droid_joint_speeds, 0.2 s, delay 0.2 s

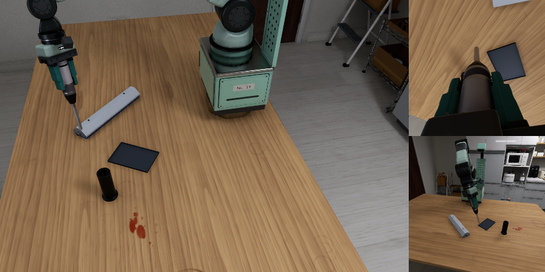R joints 1 45 18 77 3 59 55, 559 128 267, -5 26 -96, -71 -69 -15, 36. Camera 345 1025 859, -17 -70 -70, -98 22 2

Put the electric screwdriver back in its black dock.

[-0.53, 0.01, -0.14, -0.19, -0.15, 0.09, 0.50, 0.73]
